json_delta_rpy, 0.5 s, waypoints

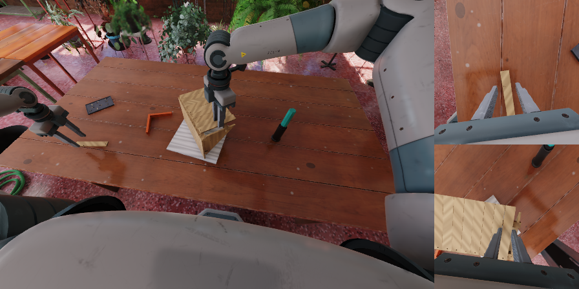R 505 65 191, 0 0 -100, -81 -59 0, 26. L 410 740 42, 0 0 -100, 99 16 0, 50. Base. Camera 123 14 632, 52 8 -85, 15 -99 0

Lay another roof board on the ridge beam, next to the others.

{"right": {"position": {"x": 1.4, "y": 0.9, "z": -4.0}, "grip": 0.00}, "left": {"position": {"x": 0.0, "y": 0.0, "z": -0.1}}, "base": {"forward": -0.1, "left": 0.0, "turn_left": 0.0}}
